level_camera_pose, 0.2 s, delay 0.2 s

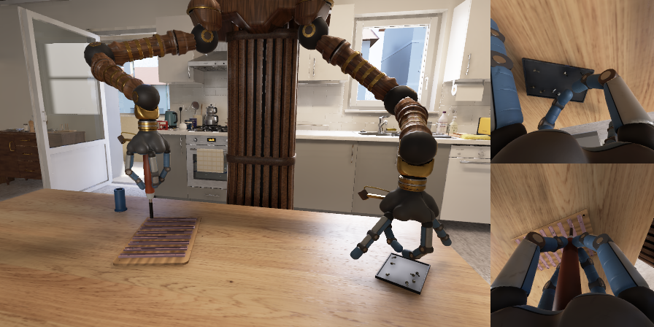R -314 255 896, -1 100 0, 90 1 44, 20, tips 0 -25 178, 20 -7 178, 8 14 177, -15 11 173. L 417 375 668, -1 100 0, -25 0 97, 5, tips 0 12 163, 144 0 159, 0 -13 163, -146 0 157. Base. Camera 408, 0 20 98, 100 -1 0
R421564474499600500590501544020t500500500i500500500m500500500r500500500 L604594417499600500475500597005t500500500i500500500m500500500r500500500 B500500500

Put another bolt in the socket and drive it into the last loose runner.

R420567474499600500590501544005t498528483i461508472m494468476r537484467 L601596416496600500493500600005i502500498
